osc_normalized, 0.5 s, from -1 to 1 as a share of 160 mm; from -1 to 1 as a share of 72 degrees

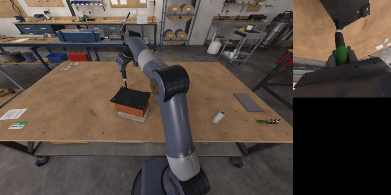R 623 320 364, 25 44 -86, -87 50 0, 35. Base. Head 0 45. Camera 21 154 698, 70 0 -71, 0 -100 0

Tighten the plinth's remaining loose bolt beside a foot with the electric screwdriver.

[0.000, 0.000, 0.000, 0.000, 0.000, 0.000, 0.99, 0.000, 0.000, 0.000, 0.000, 0.000]
